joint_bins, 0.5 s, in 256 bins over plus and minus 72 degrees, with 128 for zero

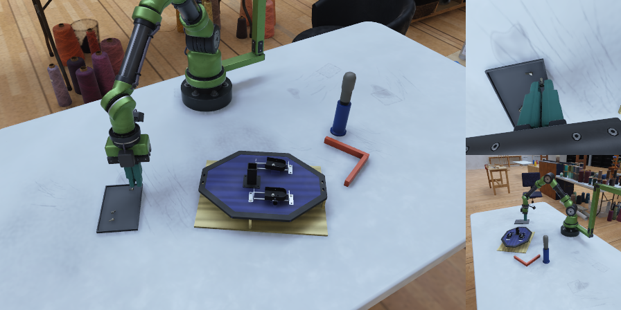R joints 45 34 -7 99 -4 50 -45, 300 -348 51, 8 -3 -100, 43 90 1, 6. Camera 1015 -469 768, -64 36 -68, 49 87 -1

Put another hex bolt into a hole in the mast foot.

93 119 111 138 129 127 199 11
